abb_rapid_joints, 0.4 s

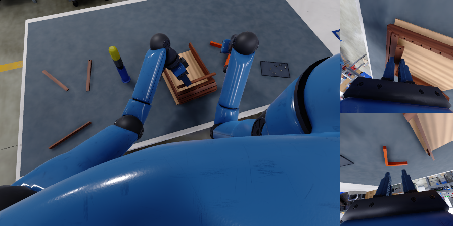R joints 25 10 126 0 -95 0, 524 -425 144, 58 -28 -77, 43 90 -1, 30. L joints -37 34 79 34 -108 -30, 447 -204 86, -29 -45 -85, 92 11 -37, 15. Torso joints 565. Base. Camera 85 -16 705, 35 -10 -93, -28 -96 0
T_ROB_R: MoveAbsJ [25.3,9.5,125.5,-0.1,-94.9,-0.2], vmax, fine, tool0;
T_ROB_R: g_MoveTo 30.3;
T_ROB_L: MoveAbsJ [-36.5,33.6,79.2,33.8,-107.6,-30.2], vmax, fine, tool0;
T_ROB_L: g_MoveTo 15.3;
Set_torso [564.9];
Set_base [0.0,0.0,0.0];

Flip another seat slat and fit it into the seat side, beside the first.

T_ROB_L: MoveAbsJ [-36.1,33.1,79.1,34.0,-107.6,-30.6], vmax, fine, tool0;
T_ROB_L: g_MoveTo 8.0;
